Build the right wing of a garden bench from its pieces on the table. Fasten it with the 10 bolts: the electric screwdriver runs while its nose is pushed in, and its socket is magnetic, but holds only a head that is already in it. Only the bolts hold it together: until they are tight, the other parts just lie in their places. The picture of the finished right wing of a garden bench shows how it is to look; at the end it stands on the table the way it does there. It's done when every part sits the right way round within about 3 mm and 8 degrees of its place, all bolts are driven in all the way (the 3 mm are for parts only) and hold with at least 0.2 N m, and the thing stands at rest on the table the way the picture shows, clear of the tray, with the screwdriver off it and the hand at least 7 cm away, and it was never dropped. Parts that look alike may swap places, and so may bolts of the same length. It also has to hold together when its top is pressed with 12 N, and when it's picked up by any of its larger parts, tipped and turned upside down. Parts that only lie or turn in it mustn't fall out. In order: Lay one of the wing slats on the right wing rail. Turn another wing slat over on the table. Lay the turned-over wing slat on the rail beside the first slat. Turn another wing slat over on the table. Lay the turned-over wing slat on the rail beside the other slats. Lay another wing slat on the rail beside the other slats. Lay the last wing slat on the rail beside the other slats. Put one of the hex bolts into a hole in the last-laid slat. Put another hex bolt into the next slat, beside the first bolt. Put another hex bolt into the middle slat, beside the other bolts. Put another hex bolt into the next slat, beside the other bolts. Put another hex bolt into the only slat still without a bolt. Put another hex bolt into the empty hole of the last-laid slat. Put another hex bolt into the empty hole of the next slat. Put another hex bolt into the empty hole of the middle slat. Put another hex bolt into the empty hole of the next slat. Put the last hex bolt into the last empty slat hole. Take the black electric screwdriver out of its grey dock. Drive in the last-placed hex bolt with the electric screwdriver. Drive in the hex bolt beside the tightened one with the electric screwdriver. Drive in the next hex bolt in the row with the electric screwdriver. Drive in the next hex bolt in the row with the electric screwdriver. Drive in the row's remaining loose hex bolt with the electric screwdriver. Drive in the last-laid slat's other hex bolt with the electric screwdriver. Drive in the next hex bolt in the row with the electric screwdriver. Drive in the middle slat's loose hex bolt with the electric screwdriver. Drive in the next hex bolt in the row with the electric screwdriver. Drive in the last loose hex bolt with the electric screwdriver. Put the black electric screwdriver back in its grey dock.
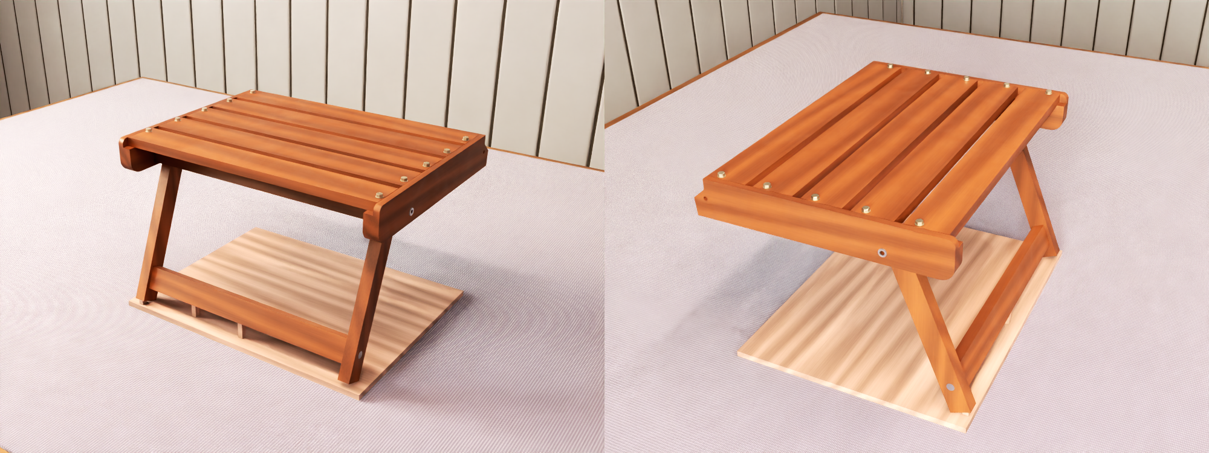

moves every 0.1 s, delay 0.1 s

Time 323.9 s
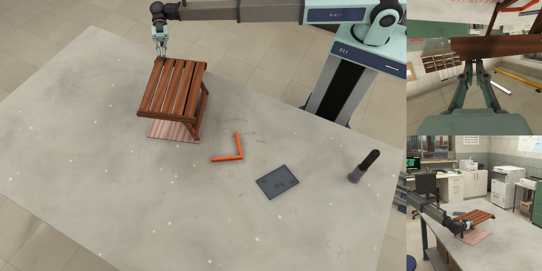C557 R452743511510523403599500511006e471725561

hold
R499501500500500500500
R496501499
R495501499
R495501500
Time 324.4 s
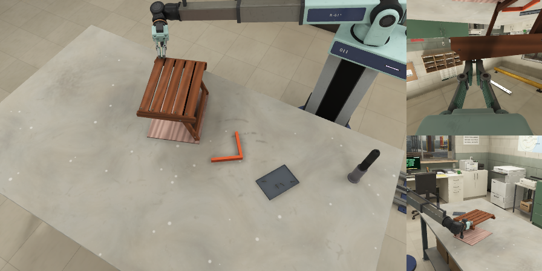C557 R452742511510523403599500510006e471725561

hold
hold
hold
hold
hold
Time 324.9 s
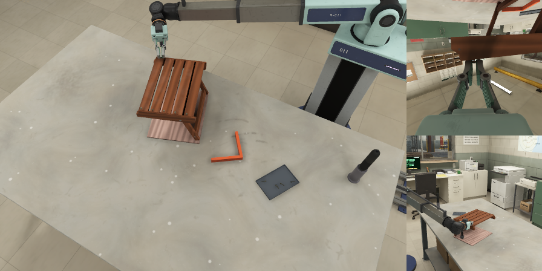C557 R451742511510523403599499510006e470725561

hold
hold
hold
hold
hold
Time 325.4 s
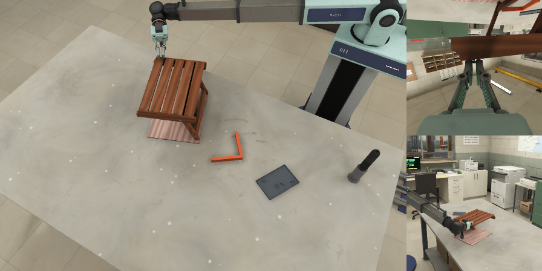C557 R451742511510523403599499510006e470726561

hold
hold
hold
hold
hold
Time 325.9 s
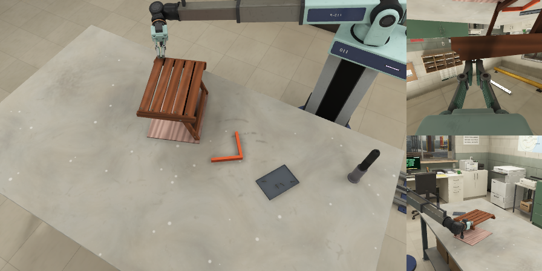C557 R451742511510523403599499510006e470726561

hold
hold
hold
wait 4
R498501500500500501514
R498501500500500501506
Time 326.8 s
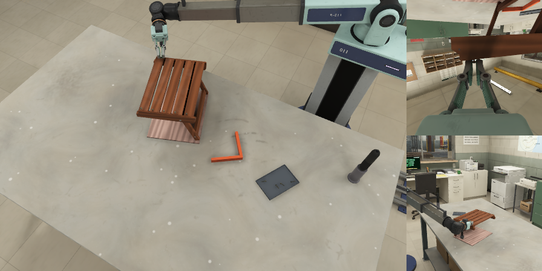C557 R451742511510523403599499510006e470726561

hold
hold
hold
hold
hold
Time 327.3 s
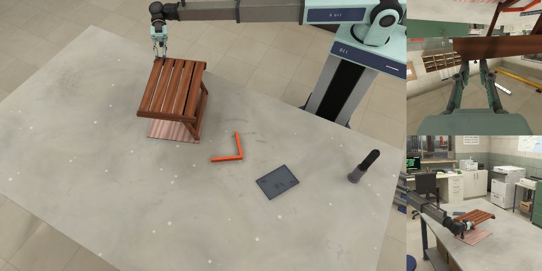C557 R451743511510523403599500510015e470726561

hold
hold
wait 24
R500493499
R502486498501500500500
R511480490503499503500
